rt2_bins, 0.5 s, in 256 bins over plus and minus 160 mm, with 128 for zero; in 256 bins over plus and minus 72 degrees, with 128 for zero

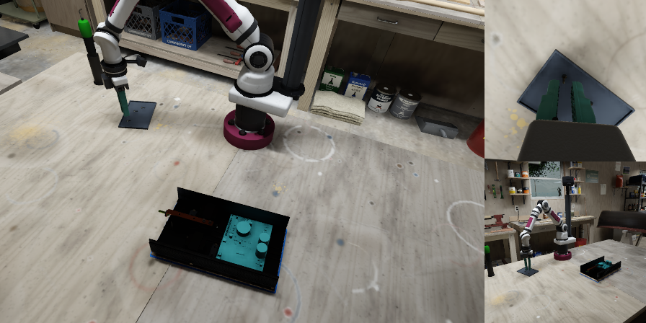R 132 -387 809, 0 0 -100, -59 -80 0, 13. Camera 760 214 1432, -67 -20 -72, -36 93 8

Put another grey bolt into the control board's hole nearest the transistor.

0 128 129 111 128 128 124 213
